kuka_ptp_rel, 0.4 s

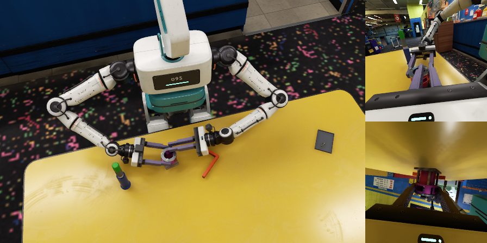R joints 64 73 -103 119 1 27 -127, 367 -89 62, 21 95 -23, -98 21 0, 72. L joints 49 46 -77 115 131 -28 102, 340 -72 93, -7 -98 -19, -100 7 0, 18. Torso joints 258. Base. Camera 1045 -69 1379, -54 5 -84, 16 99 -5

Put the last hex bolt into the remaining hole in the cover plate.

R: GRIP(65.2)
L: PTP_REL {A1 -0.40, A2 2.25, A3 1.51, A4 0.97, A5 1.30, A6 -1.59, A7 -0.62}
